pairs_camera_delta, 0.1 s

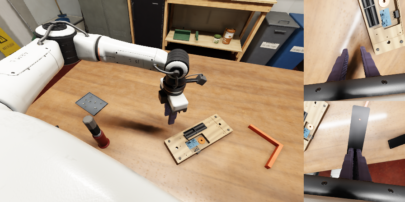R 392 121 280, 0 64 77, 81 45 -37, 7. L 72 68 553, 2 64 77, 27 74 -62, 32. Base. Head 28 50. Camera 556, 0 -64 -77

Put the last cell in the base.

R: position x=+0 y=+0 z=+0 rotation rx=+0.0 ry=+0.1 rz=+0.0 grip=-7 | L: position x=-47 y=-21 z=+14 rotation rx=+0.0 ry=+3.8 rz=+5.3 | base forward=+0 left=+0 turn_left=+0.0
